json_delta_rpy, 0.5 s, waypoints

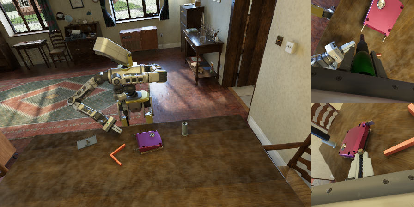R 394 -101 112, 49 76 -42, 58 -65 -49, 5. L 404 -25 330, -1 2 -100, 94 34 0, 35. Base. Camera 1372 162 987, -82 2 -57, 10 99 -11

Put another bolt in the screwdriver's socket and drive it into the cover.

{"right": {"position": {"x": 4.7, "y": 41.5, "z": 10.5}, "rotation": {"roll": -3.7, "pitch": -19.8, "yaw": 9.1}, "grip": 0.00}, "left": {"position": {"x": -0.1, "y": 0.1, "z": 1.0}, "rotation": {"roll": 0.2, "pitch": 0.3, "yaw": -0.6}, "grip": 0.00}, "base": {"forward": -0.2, "left": -0.1, "turn_left": 0.0}}
